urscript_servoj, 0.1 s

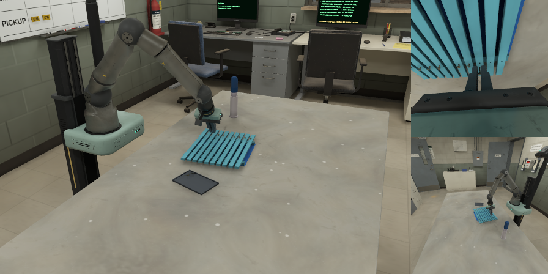R joints 14 36 33 112 16 32 -98, 499 199 56, -2 46 -89, -99 -11 -4, 6. Torso joints 432. Base. Camera 1154 -1168 725, -41 81 -42, 90 44 -2
servoj([0.2480, 0.6337, 0.5700, 1.9618, 0.2763, 0.5579, -1.7035])
rq_move(242)
set_torso([0.432])
set_base([0.000, 0.000, 0.0000])

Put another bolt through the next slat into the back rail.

servoj([0.2463, 0.6403, 0.5679, 1.9620, 0.2759, 0.5519, -1.7061])
rq_move(255)
